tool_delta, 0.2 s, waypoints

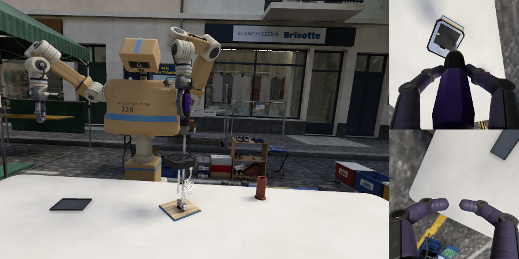R -645 117 827, 0 100 0, 46 0 -89, 14, tips 0 -16 130, 0 15 131. L -34 53 734, 7 100 -5, 39 2 92, 27, tips 0 23 145, 0 -21 146. Base. Camera 409, 1 14 99, 100 -4 0

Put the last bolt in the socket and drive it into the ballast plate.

R500500500500500500501t500499500i500500500 L499500500500500500485t500474489i500536482 B500500500
